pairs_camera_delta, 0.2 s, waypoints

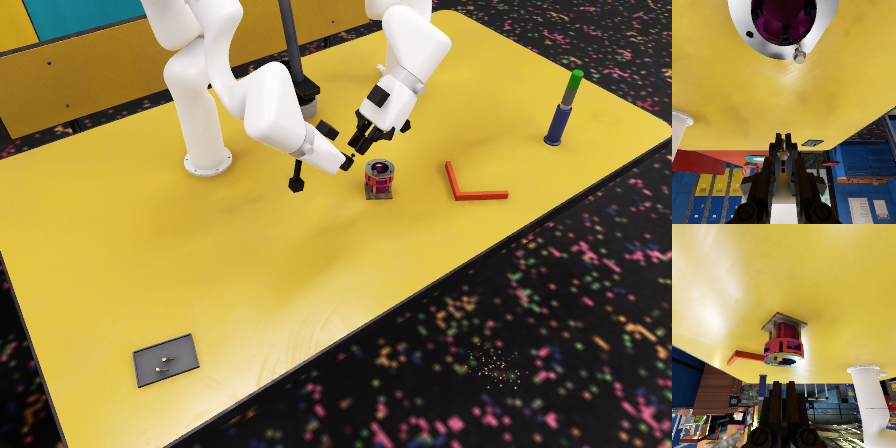R 15 -142 1188, 58 19 79, -57 -60 56, 4. L 57 -186 1183, -58 78 23, 57 60 -56, 19. Camera 1674, 1 -69 -73

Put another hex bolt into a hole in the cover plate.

R: position x=+0 y=+0 z=+0 grip=-4 | L: position x=-10 y=+12 z=+4 rotation rx=+0.1 ry=+0.4 rz=-0.2
